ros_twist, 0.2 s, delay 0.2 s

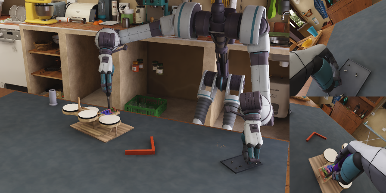R 634 -409 952, -1 2 -100, 94 34 0, 25, tips 23 36 153, 33 80 154, 9 81 154. L 753 330 789, 4 -2 -100, -88 -47 -3, 0, tips 24 -45 133, 27 -72 135, 8 -54 93. Base. Camera 2017 472 1547, -84 -41 -37, -44 90 0

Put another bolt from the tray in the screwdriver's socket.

right_twist: {linear: {x: 0.002, y: 0.000, z: -0.006}, angular: {x: 0.00, y: 0.00, z: 0.00}}
right_gripper: {position: 0.009}
right_thumb: {thumb_x: 0.000, thumb_y: 0.000, thumb_z: 0.000}
right_index: {index_x: 0.000, index_y: 0.000, index_z: 0.000}
right_middle: {middle_x: 0.000, middle_y: 0.000, middle_z: 0.000}
left_twist: {linear: {x: 0.000, y: 0.000, z: 0.000}, angular: {x: 0.00, y: 0.00, z: 0.00}}
left_gripper: {position: 0.000}
left_thumb: {thumb_x: 0.000, thumb_y: 0.000, thumb_z: 0.000}
left_index: {index_x: 0.000, index_y: 0.000, index_z: 0.000}
left_middle: {middle_x: 0.000, middle_y: 0.000, middle_z: 0.000}
cmd_vel: {linear: {x: 0.000, y: 0.000}, angular: {z: 0.00}}
